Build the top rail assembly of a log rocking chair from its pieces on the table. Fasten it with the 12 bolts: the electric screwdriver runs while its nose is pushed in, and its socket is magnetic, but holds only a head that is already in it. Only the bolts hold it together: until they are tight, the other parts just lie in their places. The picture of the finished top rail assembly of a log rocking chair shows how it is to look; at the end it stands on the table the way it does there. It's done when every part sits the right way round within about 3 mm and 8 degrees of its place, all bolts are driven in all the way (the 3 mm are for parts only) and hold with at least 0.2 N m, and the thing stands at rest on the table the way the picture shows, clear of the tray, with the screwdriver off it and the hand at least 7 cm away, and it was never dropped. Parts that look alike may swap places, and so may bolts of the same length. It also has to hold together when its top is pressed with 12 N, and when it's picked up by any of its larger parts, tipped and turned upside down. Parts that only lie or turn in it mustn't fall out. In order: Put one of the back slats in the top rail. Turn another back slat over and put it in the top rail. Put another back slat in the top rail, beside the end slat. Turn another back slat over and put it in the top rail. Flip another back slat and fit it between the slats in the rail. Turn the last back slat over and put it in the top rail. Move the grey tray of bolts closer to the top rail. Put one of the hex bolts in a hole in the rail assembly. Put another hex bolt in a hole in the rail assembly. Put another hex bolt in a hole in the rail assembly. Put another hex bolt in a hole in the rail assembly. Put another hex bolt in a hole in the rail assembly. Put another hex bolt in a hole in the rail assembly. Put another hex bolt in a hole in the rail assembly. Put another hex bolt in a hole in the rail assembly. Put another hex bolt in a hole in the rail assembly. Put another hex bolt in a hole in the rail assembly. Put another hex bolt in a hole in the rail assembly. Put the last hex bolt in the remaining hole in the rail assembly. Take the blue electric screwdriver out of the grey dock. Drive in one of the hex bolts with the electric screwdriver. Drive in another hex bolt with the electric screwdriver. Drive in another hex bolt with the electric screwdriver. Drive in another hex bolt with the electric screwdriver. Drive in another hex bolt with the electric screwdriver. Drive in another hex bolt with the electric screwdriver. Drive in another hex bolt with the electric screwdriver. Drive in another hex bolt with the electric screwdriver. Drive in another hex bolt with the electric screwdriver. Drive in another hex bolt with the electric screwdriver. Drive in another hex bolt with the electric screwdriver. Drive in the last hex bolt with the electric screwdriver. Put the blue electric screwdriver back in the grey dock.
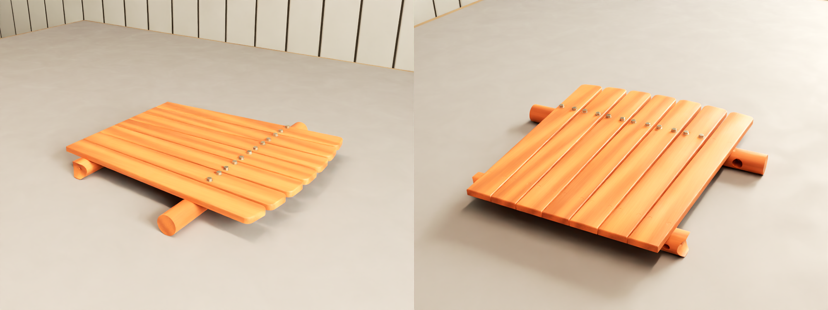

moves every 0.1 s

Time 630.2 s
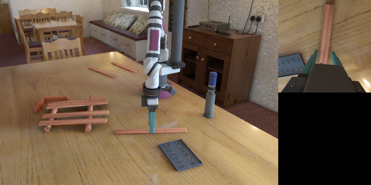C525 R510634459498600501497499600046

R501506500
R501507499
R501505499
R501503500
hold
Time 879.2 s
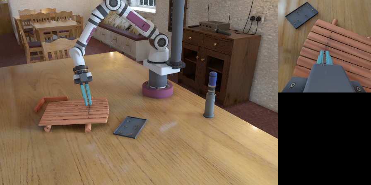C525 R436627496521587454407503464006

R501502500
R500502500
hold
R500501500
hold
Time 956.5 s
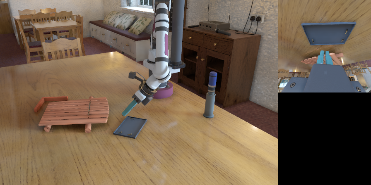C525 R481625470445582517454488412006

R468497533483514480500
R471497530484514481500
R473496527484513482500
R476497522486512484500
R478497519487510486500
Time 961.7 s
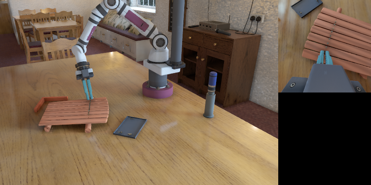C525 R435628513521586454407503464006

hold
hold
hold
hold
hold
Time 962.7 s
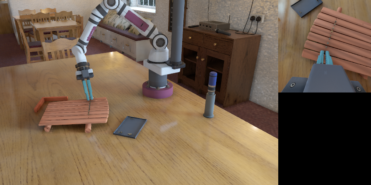C525 R435628513521586454407503464006

R500502500
R500502500
hold
R500501500500500500514
R500501500500500500506
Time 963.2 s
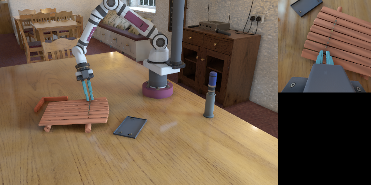C525 R435629513521586454407503464017

R500500500
hold
hold
hold
hold
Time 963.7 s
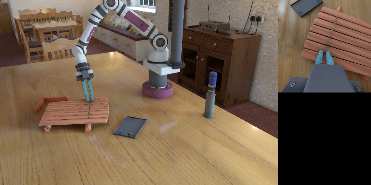C525 R435629513521586454407503464012

hold
hold
hold
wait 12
R500499500
R501492501
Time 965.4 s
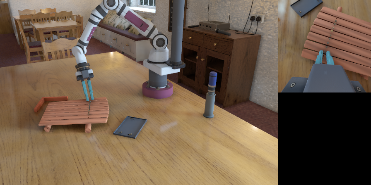C525 R435628513521586454407503464012

R501484500500499501503
R505481494502497503500
R510483486505495506500
R517491476510492511495
R523499468513489515500
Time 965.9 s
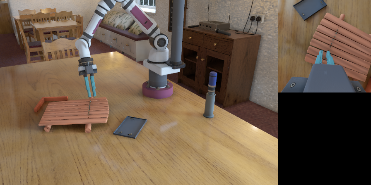C525 R441621505513593466411496455010

R525503466514488517500
R523504469514488517500
R520504472513488516500
R517503474512489514500
R515503477511490513500
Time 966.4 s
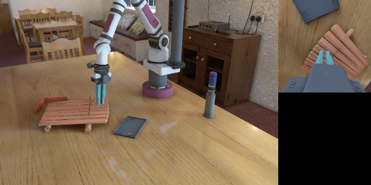C525 R453623488488599490426485435010

R514503478511491513500
R515503477512490514500
R517502475513488516500
R519502472514486519500
R521502468516486521500
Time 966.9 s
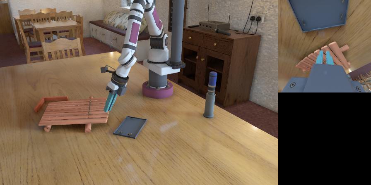C525 R464625474459591509447484416010

R523502464517485521500
R525502462517485521500
R524502463514486518500
R522504465512489515500
R517508473509492511500
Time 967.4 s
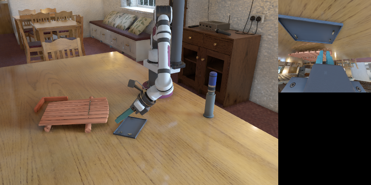C525 R479627454428567518472496404010

R512512482506494507500
R506515490503496504500
R501516496
R499511499
hold
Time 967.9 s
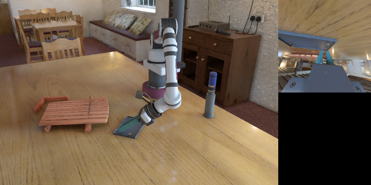C525 R481634450424562517477498403010

hold
hold
hold
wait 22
R499502500500499500500
R499504500500497500500
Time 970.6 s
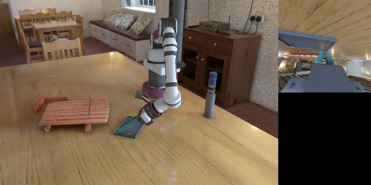C525 R481634450424563517477498403010

R499505500
R500504500
R500502502
R501500504
R502500505
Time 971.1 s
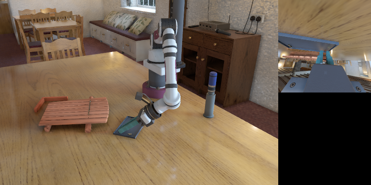C525 R481636451423563515479498402010

hold
hold
R500501500
R500503500
R500504500
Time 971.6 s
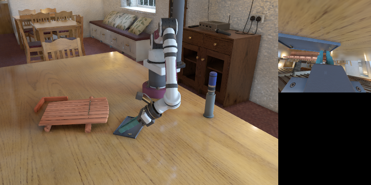C525 R481636452423563515479498402010

R500503499
hold
hold
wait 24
R500502501500500499490
hold
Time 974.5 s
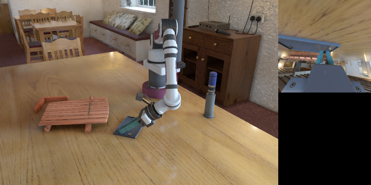C525 R481637452424563515479498402010

hold
R499502500
hold
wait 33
R499499500
R499488501499500499500
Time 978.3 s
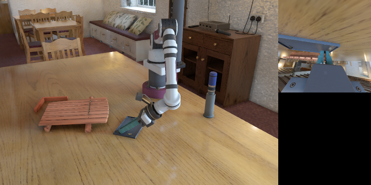C525 R481637452424563515479498402006

R497477505497502497500
R490476517494506492500
R481481530490510487500
R475489538487513483500
R474494541485515481500
